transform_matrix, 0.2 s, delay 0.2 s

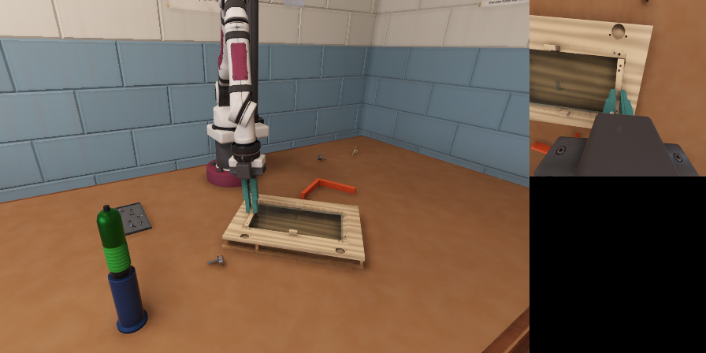R 301 -82 50, 5 7 -100, -69 -72 -8, 7. Camera 873 -397 426, -78 48 -40, 52 86 2
matrix: 0.721 -0.692 0.045 0.301 -0.693 -0.717 0.074 -0.082 -0.019 -0.085 -0.996 0.050; gripper: 0.007

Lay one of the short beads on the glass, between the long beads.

matrix: 0.721 -0.691 0.056 0.302 -0.693 -0.718 0.069 -0.084 -0.007 -0.088 -0.996 0.047; gripper: 0.000
